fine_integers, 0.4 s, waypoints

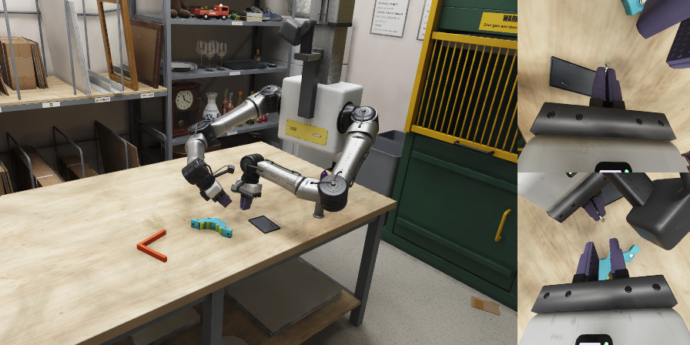R 520 -51 124, -58 33 -74, 50 87 0, 20. L 441 -18 85, 15 -1 -99, -5 -100 0, 2. Base. Camera 1541 885 834, -73 -56 -39, -63 77 7
51972,-5147,12410,-6243,-23414,-2375,2014,44061,-1833,8488,31268,-711,2370,180,0,0,0

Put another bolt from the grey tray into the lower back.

51845,-4993,12010,-6292,-23423,-2352,2014,46440,-2210,9888,29244,-7190,5313,0,-11,-60,4
